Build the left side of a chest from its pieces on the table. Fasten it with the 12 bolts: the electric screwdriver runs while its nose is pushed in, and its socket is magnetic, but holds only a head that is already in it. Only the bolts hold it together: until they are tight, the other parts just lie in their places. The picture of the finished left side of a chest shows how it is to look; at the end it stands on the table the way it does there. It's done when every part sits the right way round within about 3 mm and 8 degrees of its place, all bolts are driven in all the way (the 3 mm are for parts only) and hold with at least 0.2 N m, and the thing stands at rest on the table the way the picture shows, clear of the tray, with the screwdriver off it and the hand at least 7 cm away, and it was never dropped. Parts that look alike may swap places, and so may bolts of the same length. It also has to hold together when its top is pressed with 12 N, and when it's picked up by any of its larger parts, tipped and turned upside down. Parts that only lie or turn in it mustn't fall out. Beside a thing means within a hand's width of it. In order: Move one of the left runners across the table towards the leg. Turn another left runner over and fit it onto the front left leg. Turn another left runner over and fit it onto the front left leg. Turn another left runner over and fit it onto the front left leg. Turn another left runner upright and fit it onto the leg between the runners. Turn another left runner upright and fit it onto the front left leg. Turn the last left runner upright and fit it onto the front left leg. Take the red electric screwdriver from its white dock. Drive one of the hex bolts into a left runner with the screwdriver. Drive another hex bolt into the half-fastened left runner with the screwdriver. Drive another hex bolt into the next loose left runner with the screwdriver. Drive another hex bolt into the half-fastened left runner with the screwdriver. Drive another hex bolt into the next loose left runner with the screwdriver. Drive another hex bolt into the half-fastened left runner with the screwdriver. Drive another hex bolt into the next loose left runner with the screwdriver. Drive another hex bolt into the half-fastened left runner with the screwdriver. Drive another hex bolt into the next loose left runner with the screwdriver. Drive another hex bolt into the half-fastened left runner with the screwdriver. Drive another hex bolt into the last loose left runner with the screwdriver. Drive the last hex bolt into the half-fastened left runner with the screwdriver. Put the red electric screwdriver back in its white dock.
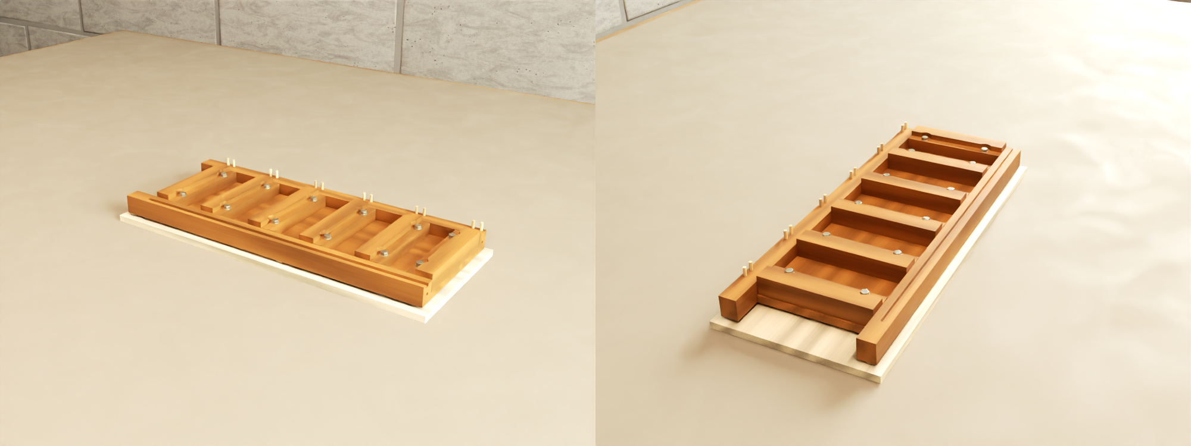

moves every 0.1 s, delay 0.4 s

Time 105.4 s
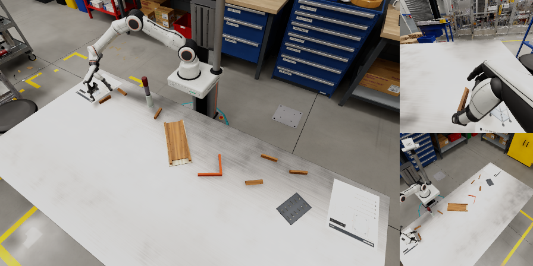C551 R331757542546578458434499425080t521498677i521635678m509562606r486557593l470556584e404653589

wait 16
R501501500
R501506500
R501511500
R501514500
R501514500
R502512500
R502509501
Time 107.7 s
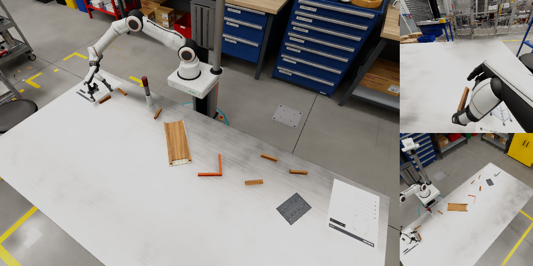C551 R331759542547578458434499425080t521498677i521635678m509562606r486557593l470556584e404654589

R501506501
R501503500
R501500500
R501500500
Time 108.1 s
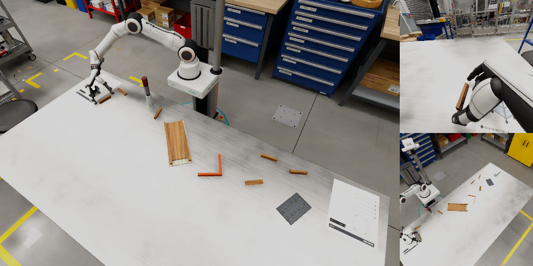C551 R331765542547578458434499425080t521498677i521635678m509562606r486557593l470556584e402658589

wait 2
Rt500502500
Rt500507500i500494500
Rt500512500i500489500
Rt499513500i500489500
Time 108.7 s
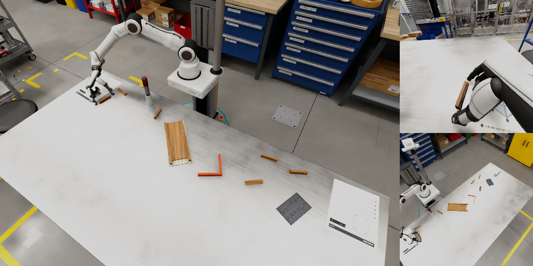C551 R331767542547578458434499425080t522497677i521635678m509562606r486557593l470556584e401659590

Rt499512500i500488500
Rt499512500i500488500
Rt499511499i499488500
Rt499502500i500498500
Rt499506500i500492500m500500496r500500497l501500498
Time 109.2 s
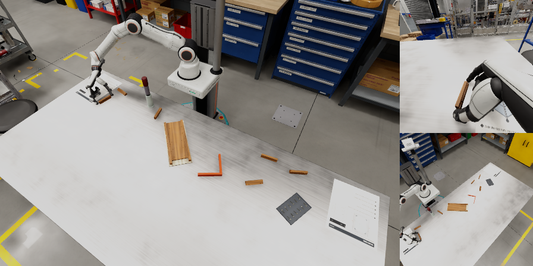C551 R331767542546578458434499425065t522508677i522626678m509562606r486557593l470556584e401659590

Rt500512500i501486500m500499495r500500496l501501496
Rt500514500i501485500r500500496
Rt500516499i501483499m500500495r500500496l501501496
Rt500517499m500500495r500500496l501501497
Rr500501496l501501497
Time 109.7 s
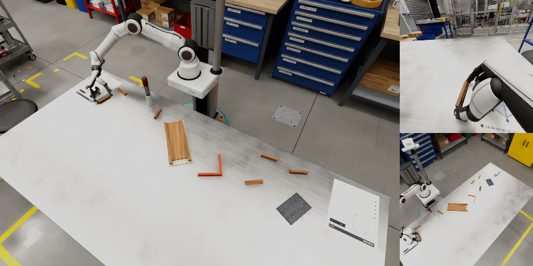C551 R331767542546578458434499425058t522513676i522622678m509562605r486557593l470556584e401659590

Rm500500496r500501496l500501497
Rm500500496r500501496l500500497
R501494500500501499500m500500496r499501496l500500497
R501487500500503498500m500501496r499501496l500501497
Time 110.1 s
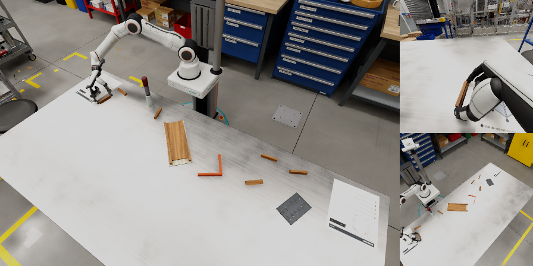C551 R331767542546578458434499425057t522513677i522620678m509562598r486557587l470557579e401659590

R500484501499506495500
R499486501499509491500m500502498r500502498l500501498
R499489501499510488500m500502498
R500490501499511486500r500502499
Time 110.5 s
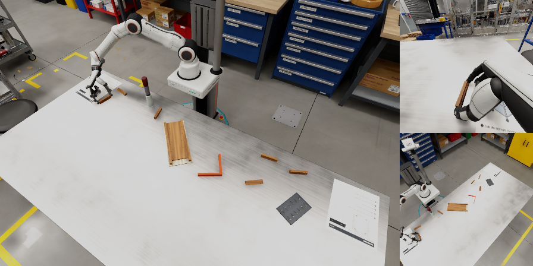C551 R331766542547577457433499425057t522513677i522620678m509561593r486558583l470558575e402658590

R501491502499512486500
R501492502499511487500
R501493502499511487500
R501494501499511486500
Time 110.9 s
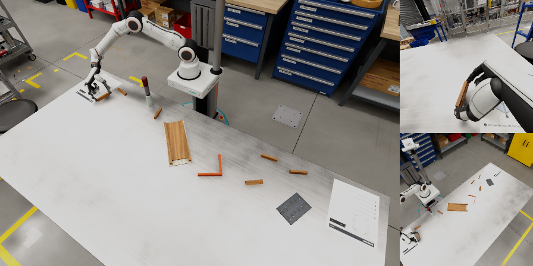C551 R331760542550571450425507434058t522513677i522620678m509563590r486560580l469559573e403656590

R501494501499511486500
R501494502499511486500
R501494502499511486500
R502495501499511486500
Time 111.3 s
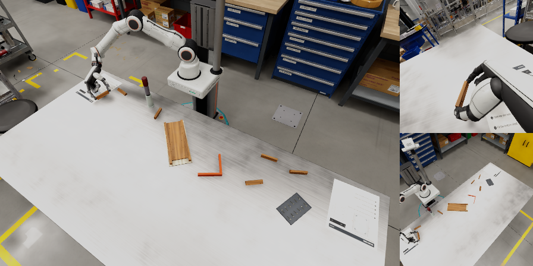C551 R331756542555558440418523448058t522513677i522620678m509564589r486561579l469559572e404654592

R502495501499510486500
R502495502499510486500
R502496502499510486500
R503497501499510486500
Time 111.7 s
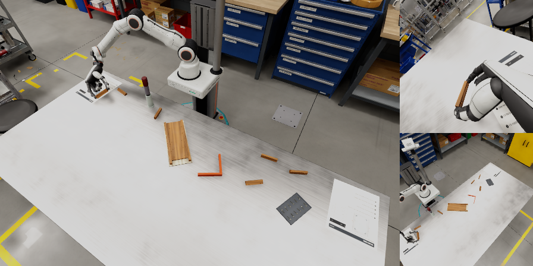C551 R331753542555544429417541462058t522513677i522620678m509564589r486561579l469559572e405653593

R503497501498510486500t501516499
R503496501498510486500
R503497501499510485500
R503497500499510485500
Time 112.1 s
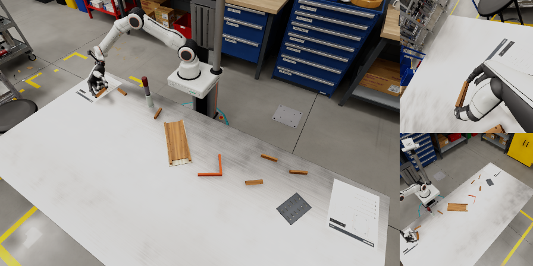C551 R331750542551531420423558474058t522513677i522620678m509564589r486561579l469559572e405652594

R503499501499510485500
R503499501499510485500
R504499501499509486500
R503499501499509486500
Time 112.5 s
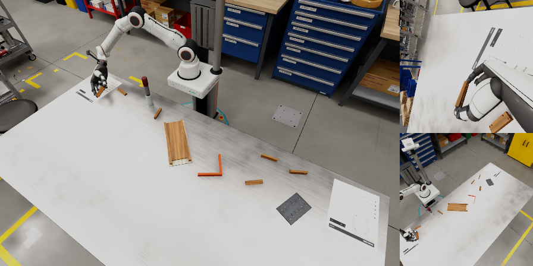C551 R331748542542518411434574484058t522513677i522620678m509564589r486561579l469559572e406651595

R503499501499509485500
R503499500499509485500
R503499500499509485500
R504499500499509485500
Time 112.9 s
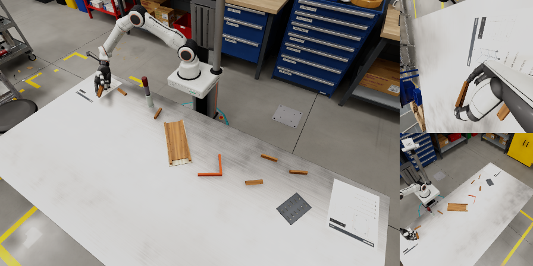C551 R331747542531508405451587491058t522513677i522620678m509564589r486561579l469559572e408649595

R504499500499509485500
R503499500499509485500
R504500500499509485500
R504499500500509486500t502517499
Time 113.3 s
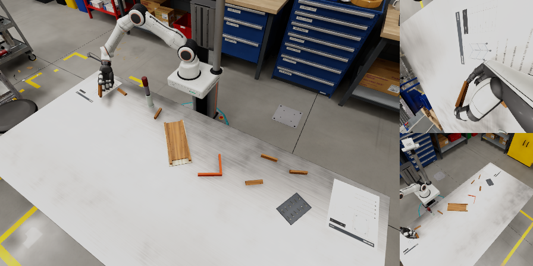C551 R331747542517500402471596495058t522513677i522620678m509564589r486561579l469559572e409648596

R503499500500505491500
hold
hold
Rt500516499
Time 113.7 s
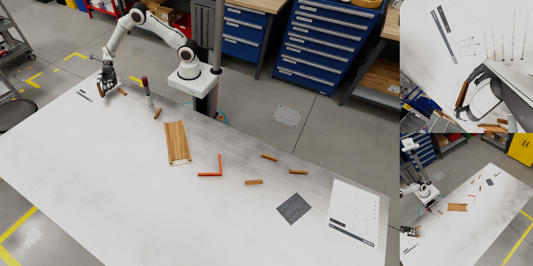C551 R331747542502496400494600496058t522513677i522620678m509564589r486561579l469559572e410646596

hold
R501500499500502497500
R502500499500506491500
R504499500499509487500
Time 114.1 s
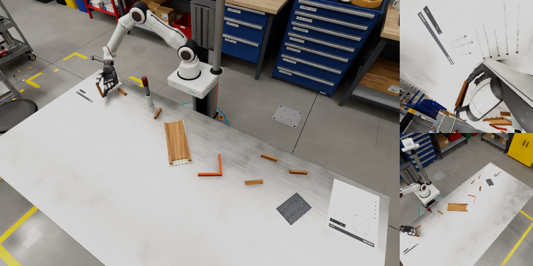C551 R331747542497496400502600496058t523513677i522620678m509564589r486561579l469559572e411645596

R504500500499510485500
R504502500500509484500
R504502499500509484500
R504502499499509485500
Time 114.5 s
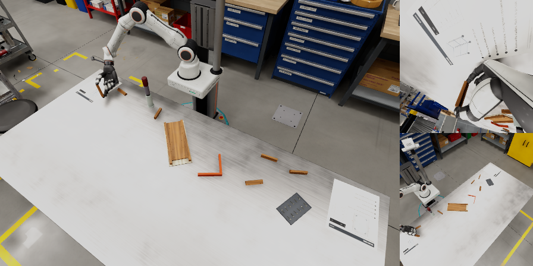C551 R331747542492496400509600495058t523513677i522620678m509564589r486561579l469559572e411645595

R503502499499508485500
R503502499500508485500
R503502499500509485500
R503502499500509485500
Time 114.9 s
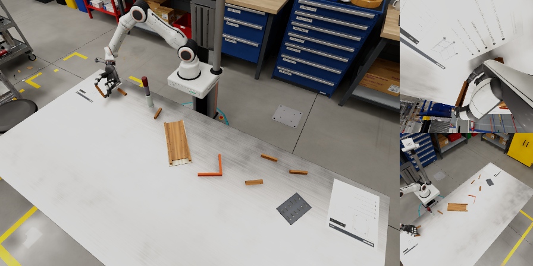C551 R331748542477499403531595491058t523513677i522620678m509564589r486561579l469559572e412643595

R503503499499508485500
R503503499499508485500
R503503499500509484500
R503502498500509485500
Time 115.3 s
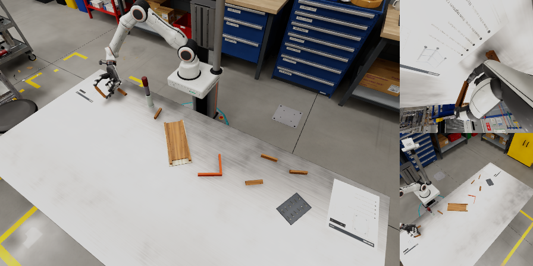C551 R331750542463505407550585484058t523513677i522620678m509564589r486561579l469559572e413641594

R504503498500508485500
R503503498500508485500
R502502499500509485500
R502502499500509485500
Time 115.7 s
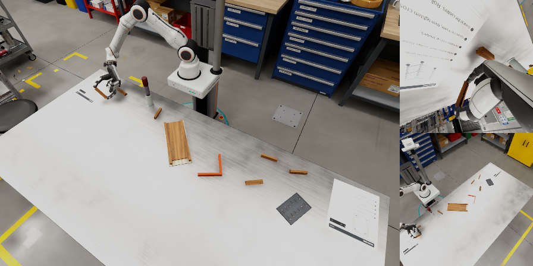C551 R331752542453514413567570475058t523513677i522620678m509564589r486561579l469559572e414641594

R502502499500509484500
R501503499500508484500
R501504499500508485500
R501504499500509485500
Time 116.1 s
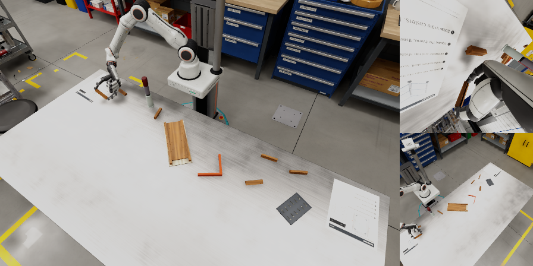C551 R332755542446526420577553465058t523513677i522620678m509564589r486561579l469559572e414640593

R501504499501509485500
R501505499501509485500
R501506498500509485500
R501506498500508486500
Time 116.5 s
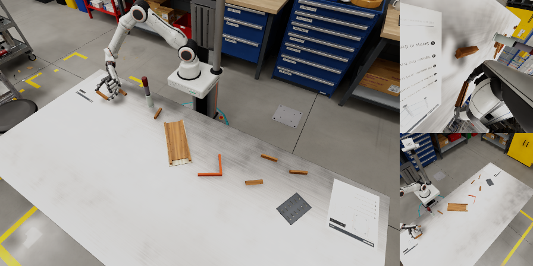C551 R332758542444541428583531453058t523513677i522620678m509564589r486561579l469559572e413641592

R501506499500507488500
R501507499500505491500
R501508499500503494500
R501507500500502496500
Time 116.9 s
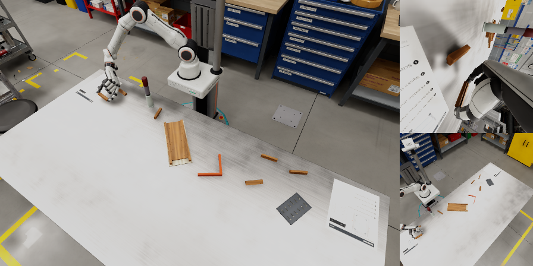C551 R332761543445553436581514442058t523513677i522620678m509564589r486561579l469559572e412642591

R500506500500501498500t500516499
R500504500
R501502500
hold
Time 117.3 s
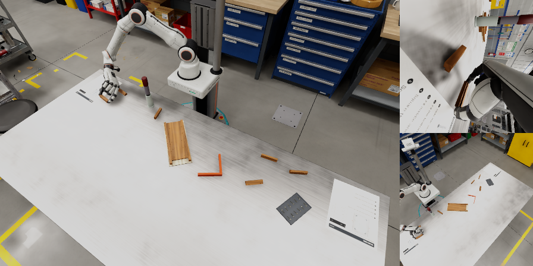C551 R333766542449562440577501436058t523513677i522620678m509564589r486561579l469559572e409646591

hold
hold
hold
hold
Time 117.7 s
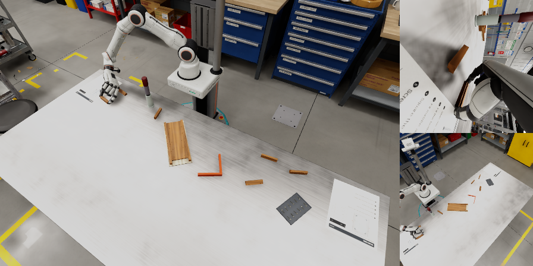C551 R333768542450563440576500436058t522513677i522620678m509564589r486561579l469559572e409647591

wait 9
Rt500511500i501490500
Rt500502500i500498500
Rt500499500i500501500
Rt500499500i500501500
Rt500498500i500502500
Rt500498500i500502500
Rt500493500i500507500m500499504r500499502l500499502
Rt500489500i500511500m500499508r500495505l501496504
Rt499490500m500499508r500498509l501497507
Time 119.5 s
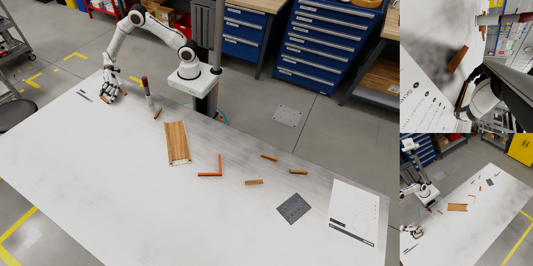C551 R333768542450563440576500436061t522511677i522622678m509564589r486561579l469559572e409647591

Rm500500509r500499505l501499504
Rm500499508r500500504l501500503
Rm500499507r500500503l500500502
hold
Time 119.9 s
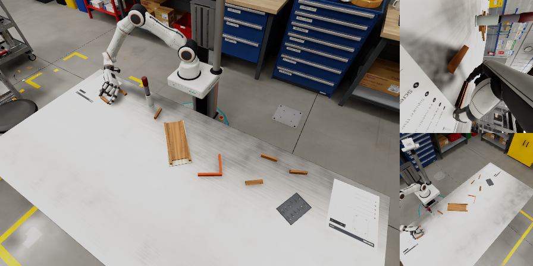C551 R333768542450563440576500436070t522505677i522629678m509563593r486559582l469558574e409647591

Rm500500502r500500503l500500502
Rr500500503l500500502
Rr500500503l501500502
Rr500500503l501500503
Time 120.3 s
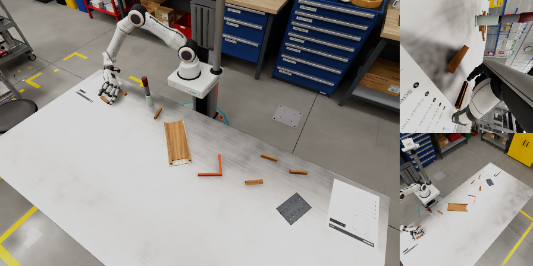C551 R333768542450563440576500436078t521499677i522634678m509562603r486557588l470556579e409647591

hold
hold
hold
hold
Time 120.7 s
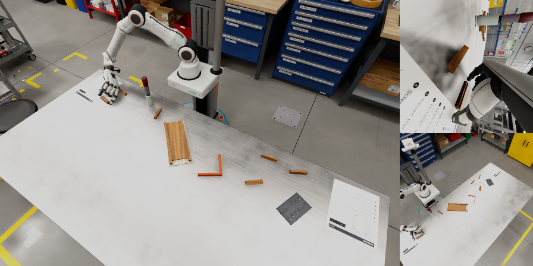C551 R333768542450563440576500436078t521499677i522634678m509562605r486557593l470556583e409647591

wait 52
R501498500
R501491500
R500482501501499500500t500502500i500498500
R500475500505497500500t500508500i500492500
R500474498508494500500t500512500i500488500
R500481497511491500500t500512500i500488500
R499490498513489501500t500511500i500488500
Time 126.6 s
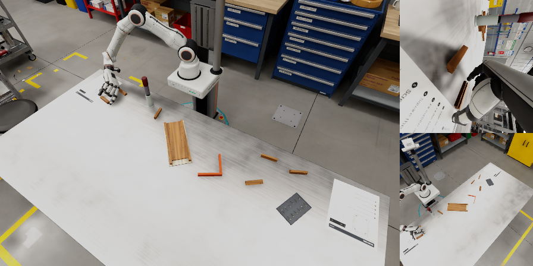C551 R333765542450563440576500436078t521499677i522634678m509562605r486557594l470556584e410644591

R498494498514488501500t500510500i500488495
R498495498514488501500t500510496i500488489
R498496498515488501500t500509492i501488481
R499496498515488501500t501510484i502489484
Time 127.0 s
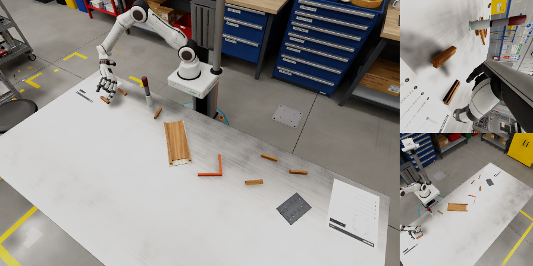C551 R333757542454569444582507443062t521510677i522622678m509562605r486557594l470556584e414640588

R500496497514489501500t501507485i502490490
R499496497514489501500t500503492i502490497
R499495497515488501500t501506492i501490499
R499495497515488501500t501511495i501489500
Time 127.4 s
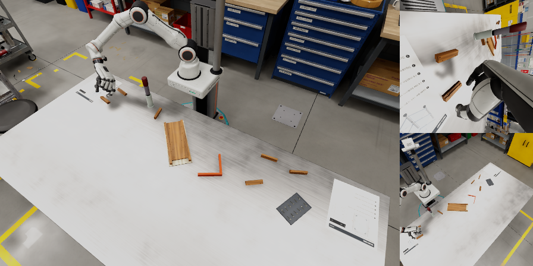C551 R332756542463579452590519462040t522523673i522605667m509562605r486557594l470556584e414639582

R500494497515489501500i501495500
R500495497515489501500t501508499i500495500
R500495497514489501500t501506500i500498500
R500496498514488501500t501502500i500499500
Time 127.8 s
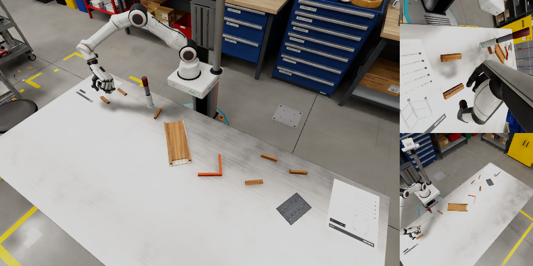C551 R331754542469588464595526483026t523530659i525592657m509562605r486557594l470556584e413640576

R500497497515488501500t500500499i500496499m500500499r500500499l500500499
R500498496515489501500t500503498i501493497m500500496r500500496l500500497
R501501497515489501500t501507497i502491496m500499495l501500496
R501502497515488501500t501508497m500500495r500500496l501501496
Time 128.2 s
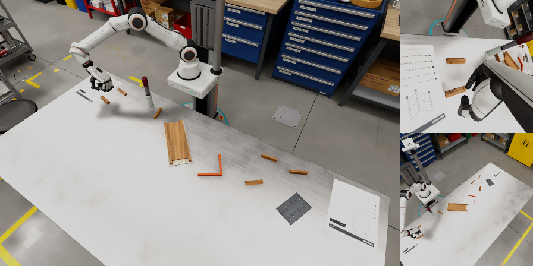C551 R331752542473594478596529506011t524542655i525586657m509562605r486557594l470556584e413642569

R501503497515489502500t501506499m500500495r500500496l501501496
R501503497515489502500t499500503i498507503m500500503r500500503l500499503
R501502497514488501500m500499505r500500503l500499502
R501501497514488501500m500499505
